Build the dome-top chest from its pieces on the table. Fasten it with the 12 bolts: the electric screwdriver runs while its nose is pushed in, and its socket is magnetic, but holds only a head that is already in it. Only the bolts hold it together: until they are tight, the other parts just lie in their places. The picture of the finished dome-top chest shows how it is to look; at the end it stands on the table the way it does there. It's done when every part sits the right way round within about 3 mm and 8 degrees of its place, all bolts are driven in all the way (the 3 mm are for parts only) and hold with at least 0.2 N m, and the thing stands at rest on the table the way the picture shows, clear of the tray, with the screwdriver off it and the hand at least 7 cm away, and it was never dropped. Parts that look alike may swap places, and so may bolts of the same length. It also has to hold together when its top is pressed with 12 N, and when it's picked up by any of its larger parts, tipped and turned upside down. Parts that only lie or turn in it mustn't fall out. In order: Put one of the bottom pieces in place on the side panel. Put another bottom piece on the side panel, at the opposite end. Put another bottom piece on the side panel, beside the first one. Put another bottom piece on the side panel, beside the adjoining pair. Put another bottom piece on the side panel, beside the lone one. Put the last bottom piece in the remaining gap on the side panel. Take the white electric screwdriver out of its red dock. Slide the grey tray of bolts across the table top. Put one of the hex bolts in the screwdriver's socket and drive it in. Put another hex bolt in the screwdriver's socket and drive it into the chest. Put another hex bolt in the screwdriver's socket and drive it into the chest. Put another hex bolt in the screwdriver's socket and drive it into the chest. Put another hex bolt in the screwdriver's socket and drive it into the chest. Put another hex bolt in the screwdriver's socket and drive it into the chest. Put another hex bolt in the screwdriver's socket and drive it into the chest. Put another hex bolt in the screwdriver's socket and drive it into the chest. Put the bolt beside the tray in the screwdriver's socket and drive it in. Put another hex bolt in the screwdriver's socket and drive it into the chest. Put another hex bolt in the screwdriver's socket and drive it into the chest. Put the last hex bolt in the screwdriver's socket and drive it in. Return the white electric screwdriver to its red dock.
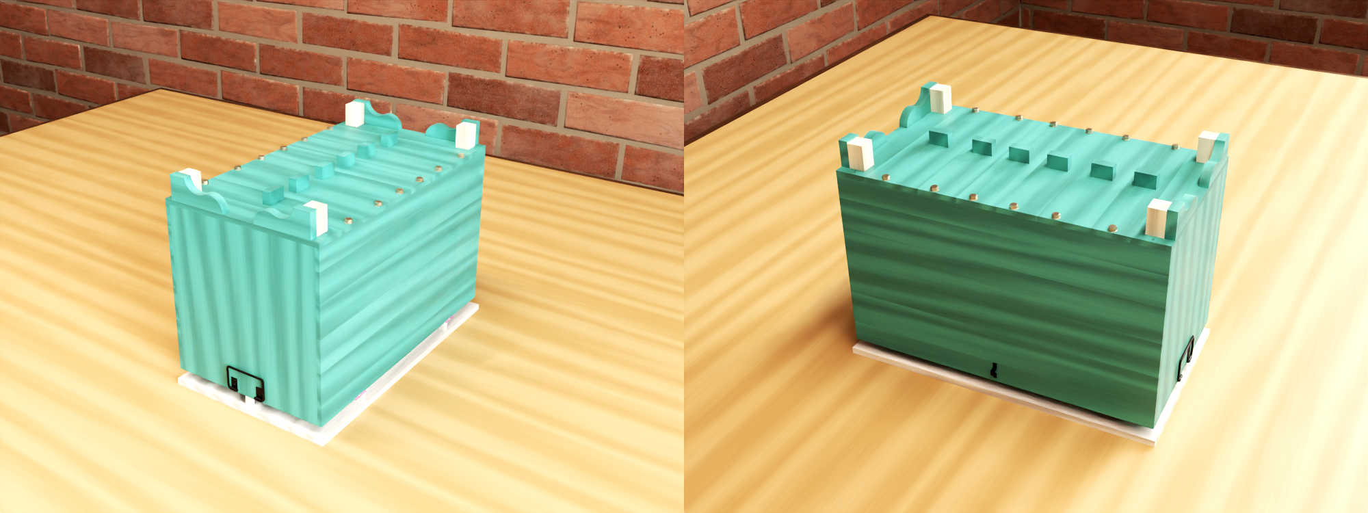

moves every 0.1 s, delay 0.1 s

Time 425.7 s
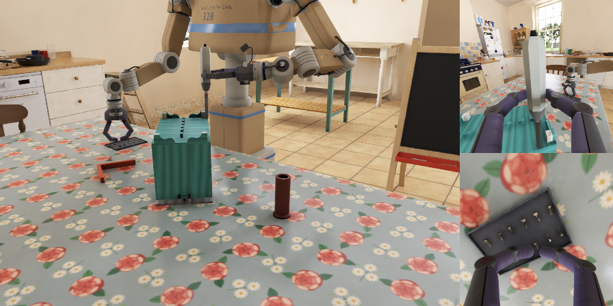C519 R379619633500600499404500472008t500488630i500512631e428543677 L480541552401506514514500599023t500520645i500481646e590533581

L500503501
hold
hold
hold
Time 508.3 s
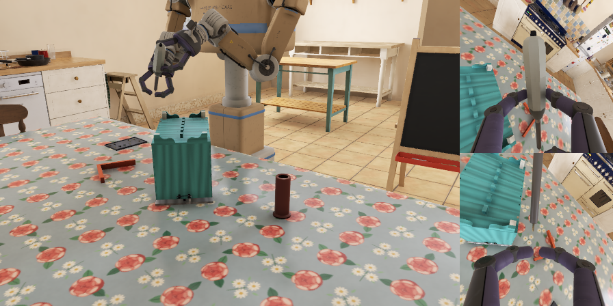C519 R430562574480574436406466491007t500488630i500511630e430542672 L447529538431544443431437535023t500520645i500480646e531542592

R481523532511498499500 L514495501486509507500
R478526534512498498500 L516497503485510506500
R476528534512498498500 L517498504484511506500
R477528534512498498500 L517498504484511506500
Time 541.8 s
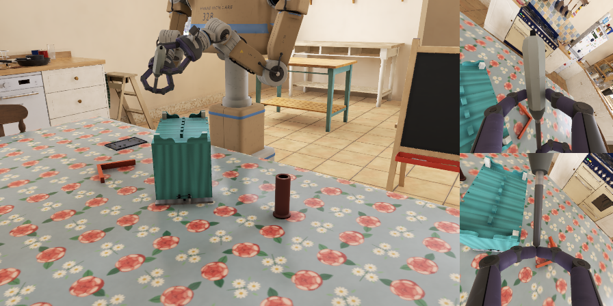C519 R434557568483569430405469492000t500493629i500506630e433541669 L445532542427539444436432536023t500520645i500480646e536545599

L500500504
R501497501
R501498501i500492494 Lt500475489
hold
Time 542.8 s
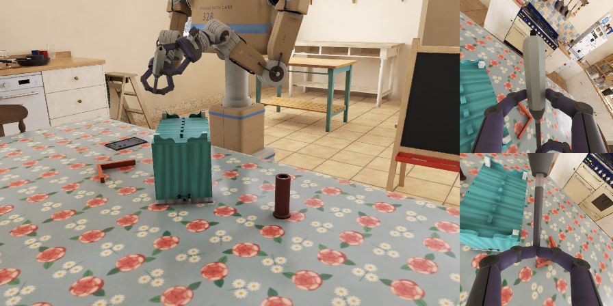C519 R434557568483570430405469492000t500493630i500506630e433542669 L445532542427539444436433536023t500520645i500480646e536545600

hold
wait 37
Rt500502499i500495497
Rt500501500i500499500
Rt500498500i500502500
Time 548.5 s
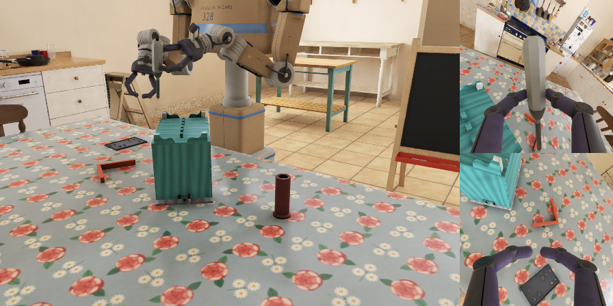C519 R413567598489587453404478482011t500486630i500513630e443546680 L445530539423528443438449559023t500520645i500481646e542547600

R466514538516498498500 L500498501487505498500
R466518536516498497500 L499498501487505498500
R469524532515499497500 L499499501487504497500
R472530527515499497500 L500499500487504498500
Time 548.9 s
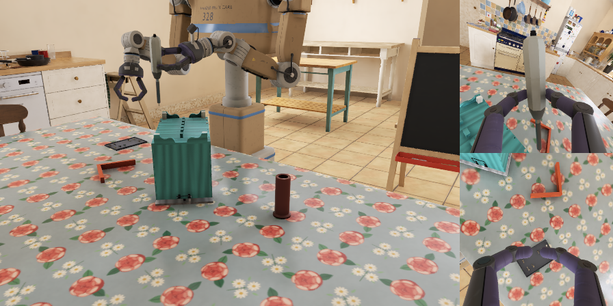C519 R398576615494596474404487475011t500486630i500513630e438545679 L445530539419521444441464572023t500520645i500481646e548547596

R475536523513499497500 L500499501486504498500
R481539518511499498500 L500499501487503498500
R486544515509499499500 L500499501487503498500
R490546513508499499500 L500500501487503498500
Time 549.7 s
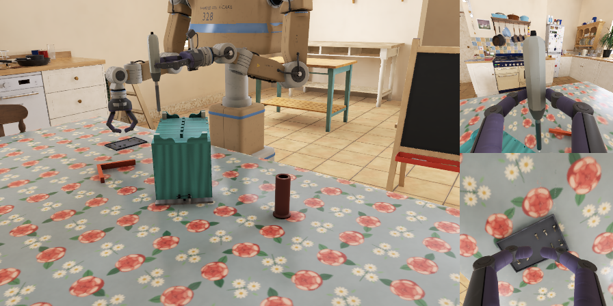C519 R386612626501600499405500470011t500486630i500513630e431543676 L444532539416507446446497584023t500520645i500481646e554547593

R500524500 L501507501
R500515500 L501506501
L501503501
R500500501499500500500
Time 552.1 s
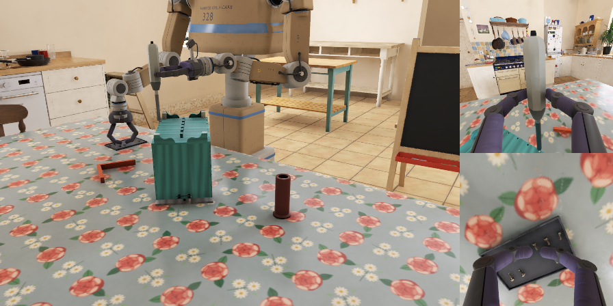C519 R386620626500600499405500470011t500486630i500513630e430542674 L443538538416505446446499584023t500520645i500481646e555547592

hold
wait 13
L500498501
hold
L500499502
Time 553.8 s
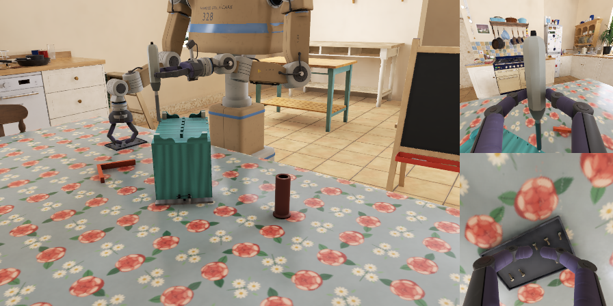C519 R386620626500600499405500470011t500486630i500513630e430542674 L443538538416506446446499584023t500520645i500481646e555547592

hold
L501500501
hold
hold
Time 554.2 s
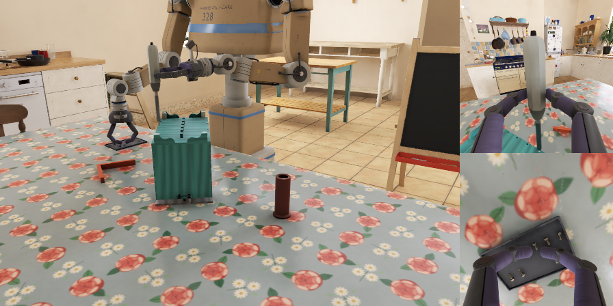C519 R386620626500600499405500470011t500486630i500513630e430542674 L443538538416505446446499584023t500520645i500481646e555547592

L501499501
L501500501
hold
L501498501
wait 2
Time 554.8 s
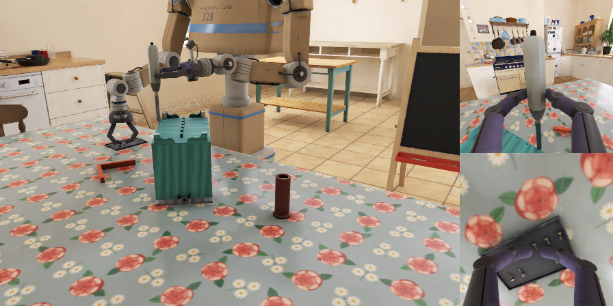C519 R386620626500600499405500470011t500486630i500513630e430542674 L443538538416506446446499584023t500520645i500481646e555547592

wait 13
L501496501
hold
L501495500
hold
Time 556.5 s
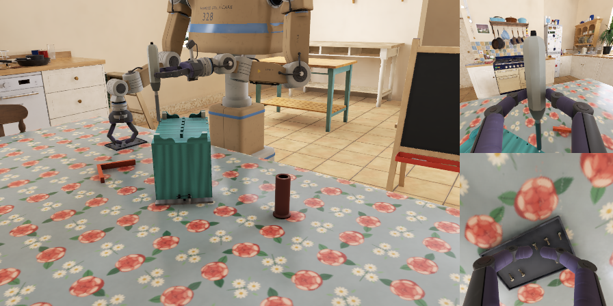C519 R386620626500600499405500470011t500486630i500513630e430542674 L443538538416506446446499584023t500520645i500481646e555547592

hold
hold
hold
hold
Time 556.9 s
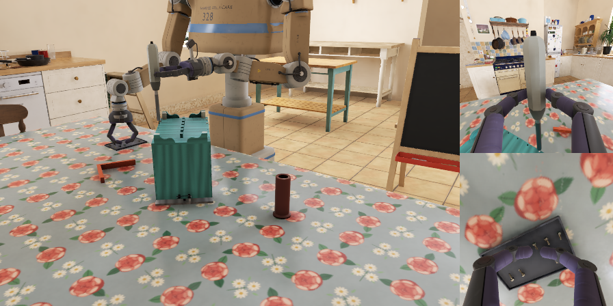C519 R386620626500600499405500470011t500486630i500513630e430542674 L443538538416506446446499584023t500520645i500481646e555547592

hold
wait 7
L501499501
L501500501
L501500501
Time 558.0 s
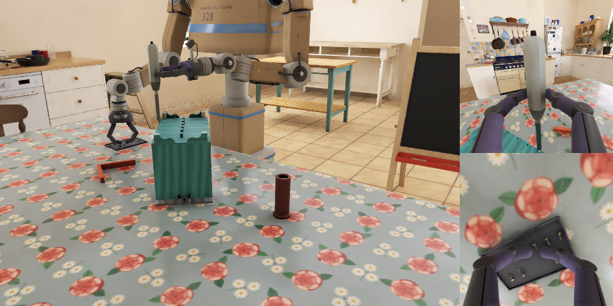C519 R386620626500600499405500470011t500486630i500513630e430542674 L443538538416506446446499584023t500520645i500481646e555547592

L501500501
hold
L501499500
L501499500
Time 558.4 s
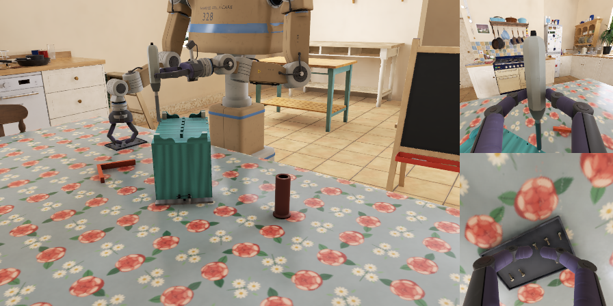C519 R386620626500600499405500470011t500486630i500513630e430542674 L443539538416506446446499584023t500520645i500481646e555547592

hold
L501499501
L501500501
hold
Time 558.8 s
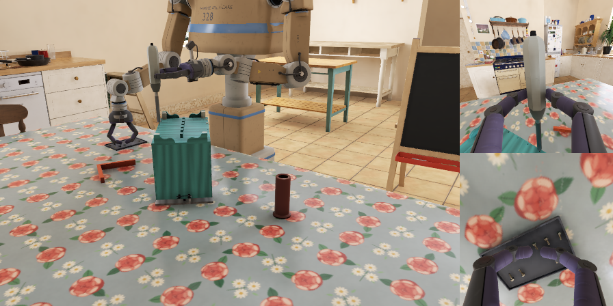C519 R386620626500600499405500470011t500486630i500513630e430542674 L443539538416506446446499584023t500520645i500481646e555547592

hold
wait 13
L501500501
L501503501
L501505501
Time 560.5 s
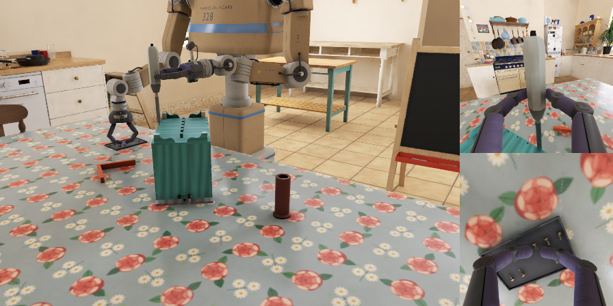C519 R386620626500600499405500470011t500486630i500513630e430542674 L443540538416506446446499584023t500520645i500481646e556547593

L501505501
L501506501
L501505501
hold
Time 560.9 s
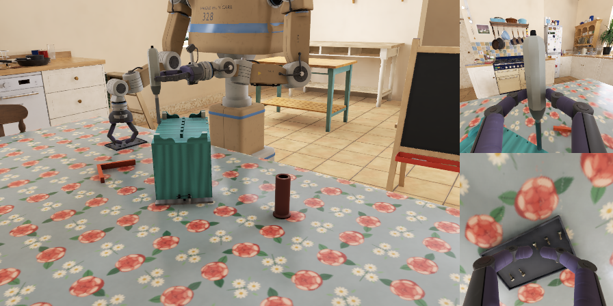C519 R386620626500600499405500470011t500486630i500513630e430542674 L443541538416505446446499584023t500520645i500481646e556547593

L501504500
hold
L501504501
hold
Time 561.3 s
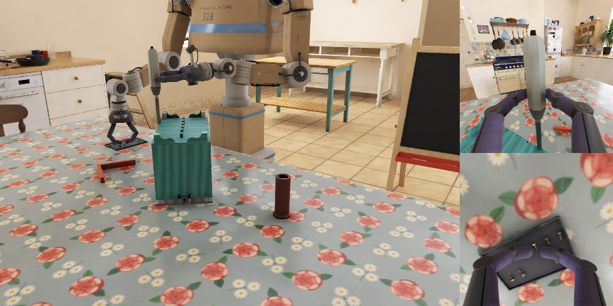C519 R386620626500600499405500470011t500486630i500513630e429542673 L443541538416504446446499584023t500520645i500481646e555547593

hold
hold
Le495503514
L502504501
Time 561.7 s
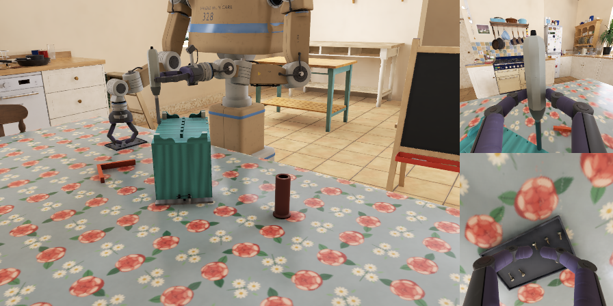C519 R386620626500600499405500470011t500486630i500513630e429542673 L443541538416505446446499584023t500520645i500481646e555547595

hold
hold
L501504500
L501505500
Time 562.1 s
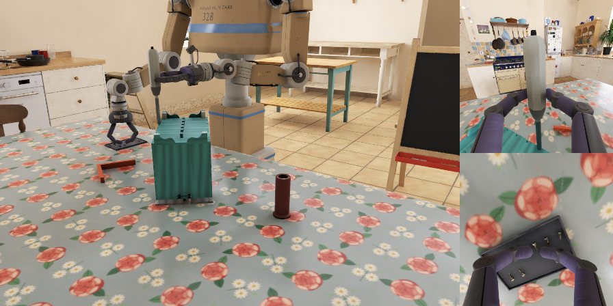C519 R386620626500600499405500470011t500486630i500513630e429542673 L443542538416504446446499584023t500521645i500481646e554547596

hold
hold
hold
hold
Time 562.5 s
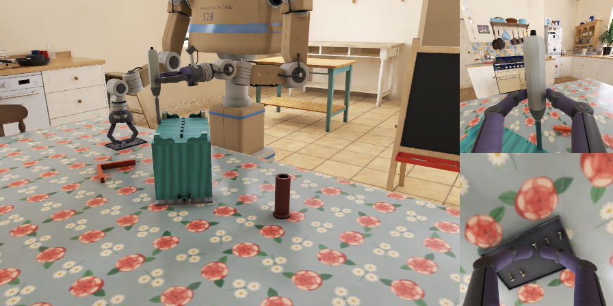C519 R386620626500600499405500470011t500486630i500513630e429542673 L443542538416504446446499584023t500521645i500481646e554547596

L501505501
hold
hold
hold
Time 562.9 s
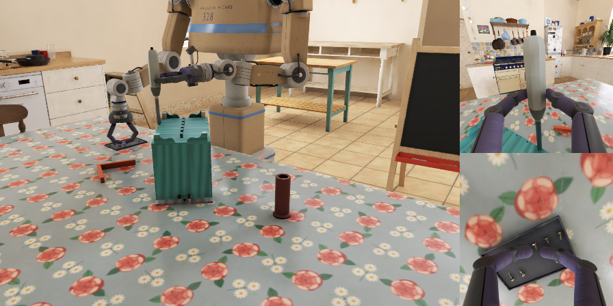C519 R386620626500600499405500470011t500486630i500513630e429542673 L443542538416504446446499584023t500521645i500481646e554547596

hold
hold
hold
L502505501
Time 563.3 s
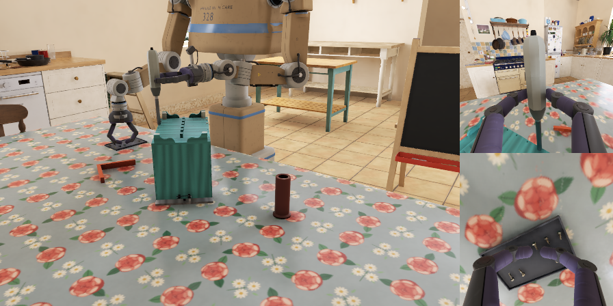C519 R386620626500600499405500470011t500486630i500513630e429542673 L443542538416504446446499584023t500521645i500481646e554547596

hold
hold
hold
L501505501
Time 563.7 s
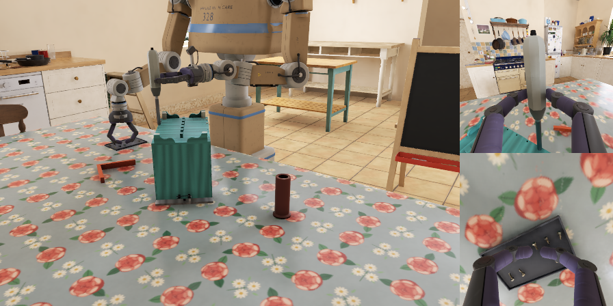C519 R386620626500600499405500470011t500486630i500513630e429542673 L443542538416504446446499584023t500521645i500481646e554547597

hold
hold
hold
hold
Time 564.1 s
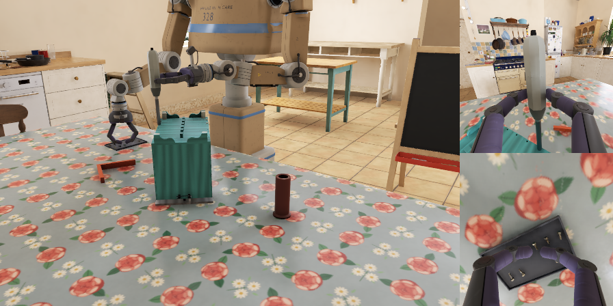C519 R386620626500600499405500470011t500486630i500513630e429542673 L443542538416504446446499584023t500521645i500481646e554547597

hold
L501505501
hold
hold
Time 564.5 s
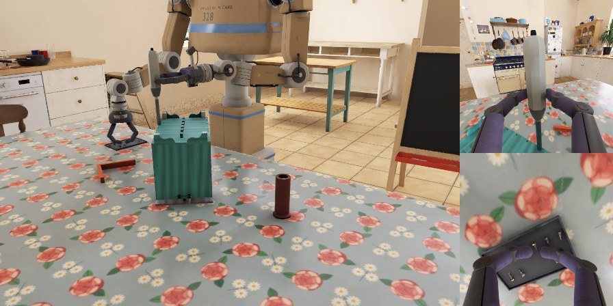C519 R386620626500600499405500470011t500486630i500513630e429542673 L443542538416504446446499584023t500521645i500481646e554547597

hold
hold
R501500500500502500500 L502505501
R502502500500504500500 Li500539477
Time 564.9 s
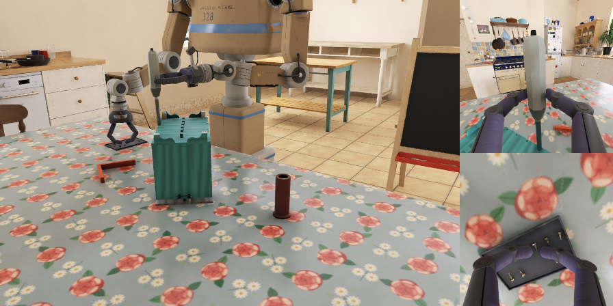C519 R386620626500600499405500470011t500486630i500513630e429542673 L443543538416504446446499584023t500521645i500481646e554548597

R502504500500504501500 Lt500471487i500535481
R502505500 Li500531485
R502504500 Lt500469485i500533482
R501502500 Lt500470486i500535481
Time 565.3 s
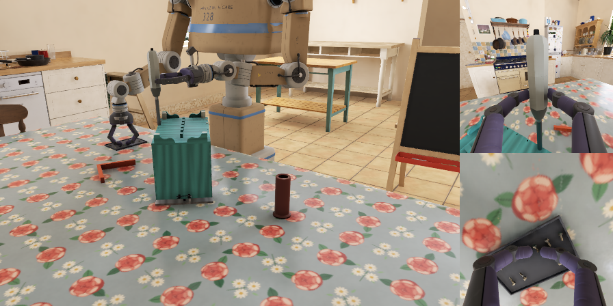C519 R386622625499600500403499474010t500486629i500513630e430542673 L443543538416504446446499584023t500522646i500482645e554548597

Rt500500501i500500501 Lt500471487i500536480
Lt500472487
R501500501t500501500i500498500 L501505501
Rt500503499i500495498
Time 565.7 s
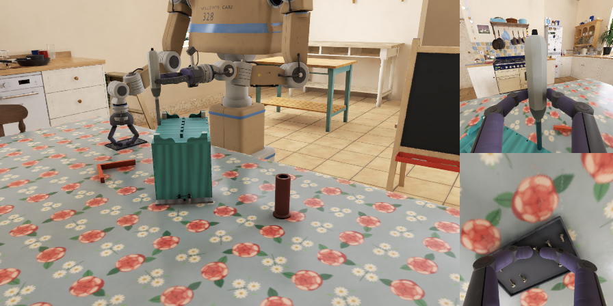C519 R386622625499600499403499474010t500486629i500513630e429542673 L443543538416504446446499584023t500522646i500482645e554547597

Rt500504498i500493497
R501499500t500504498i500494497 L501505501
Rt500503499i500495498
Rt500503500
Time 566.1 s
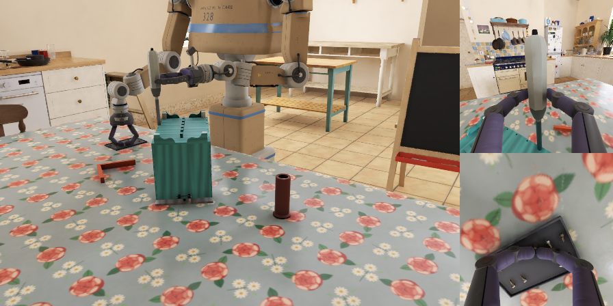C519 R386622625499600499403499474000t500491627i500506627e430542673 L443543538416504446446499584023t500522646i500482645e554548597

Ri500497499
Rt500503499i500496499
R500499501t500503499
hold
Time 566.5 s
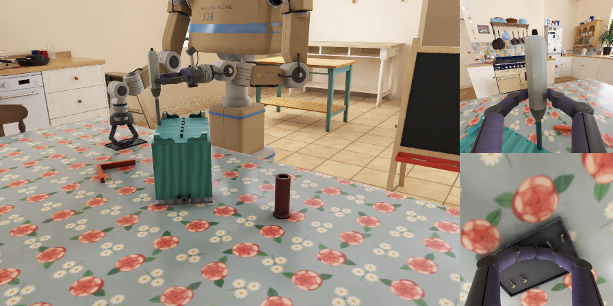C519 R386622625499600499403499474000t500491628i500506628e430542673 L443543538416504446446499584023t500522646i500482645e554548597

Rt500504499i500495498
hold
hold
Ri500494497
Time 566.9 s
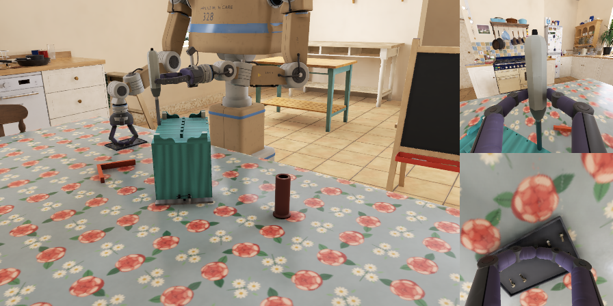C519 R386622625499600499403499474000t500492629i500507629e429542673 L443543538416504446446499584023t500522646i500482645e554548597

R501500500
hold
hold
Li500536481
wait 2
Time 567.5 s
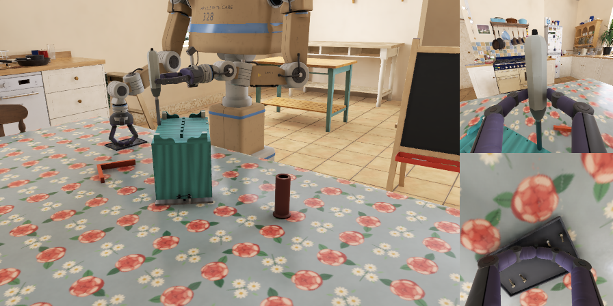C519 R386622625499600499403499474000t500492629i500507629e429542673 L443543538416504446446499584023t500522646i500482645e554548597

hold
Li500537480
R501499501
R501497501
R501493500i500493496
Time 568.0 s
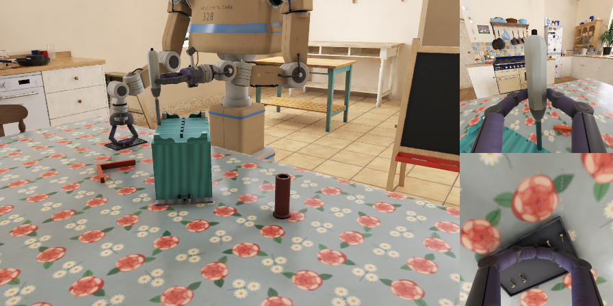C519 R386622625499600499403499474000t500492629i500506629e430542673 L443543538416504446446499584023t500521646i500482646e554548597

R501490500t500504498
R501489500
R501493501
hold
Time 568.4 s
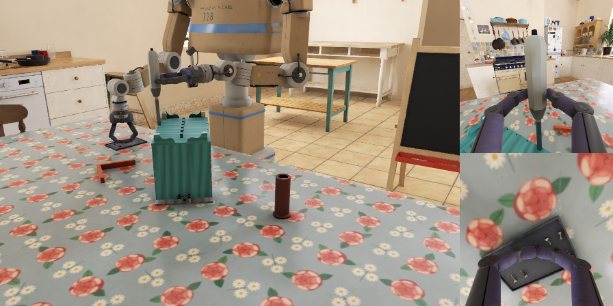C519 R386619625499600499403499474000t500492629i500506629e430543674 L443543538416504446446499584023t500521646i500482646e554548597

hold
hold
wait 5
Lt500472486
hold
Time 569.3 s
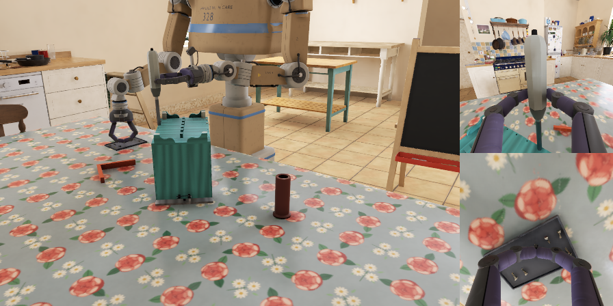C519 R386619625499600499403499474000t500492629i500506629e430543674 L443543538416504446446499584023t500521646i500482646e554548597

hold
Lt500472487
hold
Lt500473487
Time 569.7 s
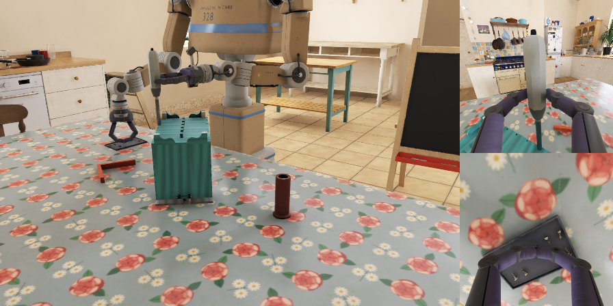C519 R386619625499600499403499474000t500492629i500506629e430543674 L443543538416504446446499584023t500521645i500481646e554548597

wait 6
Rt500503499
hold
Ri500493495
hold
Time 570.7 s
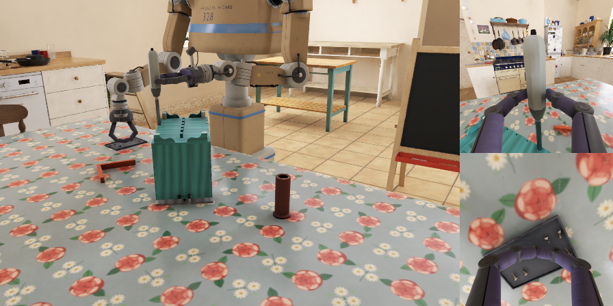C519 R386619625499600499403499474000t500492629i500506629e430543674 L443543538416504446446499584023t500521645i500481646e554548597

hold
hold
hold
Ri500492495
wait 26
Ri500492494
hold
hold
hold
hold
hold
hold
hold
hold
hold
hold
hold
hold
hold
hold
hold
hold
R500496500 L501503501500499498500
R500488500499500500500 L500498502500493498500
R501477500498500500500 L500492502501490499500
